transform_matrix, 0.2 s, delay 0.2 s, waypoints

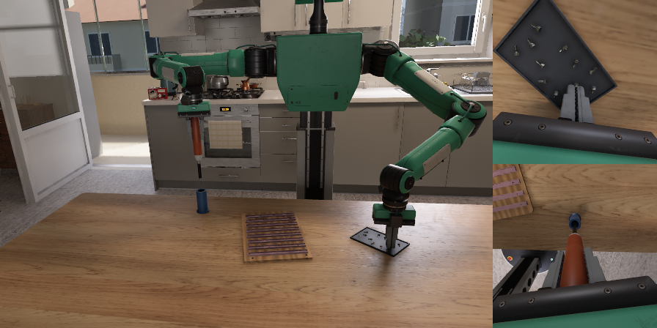R 408 -428 296, 0 0 -100, 20 -98 0, 30. L 605 216 15, 0 0 -100, 1 100 0, 2. Base. Camera 1617 -32 606, -93 -17 -32, -17 99 -4
right matrix: 0.979 0.205 -0.002 0.408 0.205 -0.979 0.001 -0.428 -0.002 -0.001 -1.000 0.296; gripper: 0.030
left matrix: -1.000 0.009 0.000 0.605 0.009 1.000 0.001 0.216 0.000 0.001 -1.000 0.015; gripper: 0.002
base: 0.000 0.000 0.000

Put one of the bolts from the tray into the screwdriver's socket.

right matrix: 0.979 0.204 0.002 0.410 0.204 -0.979 -0.005 -0.418 0.001 0.005 -1.000 0.324; gripper: 0.000
left matrix: -0.991 -0.135 0.003 0.602 -0.135 0.991 -0.005 0.212 -0.003 -0.005 -1.000 0.047; gripper: 0.000
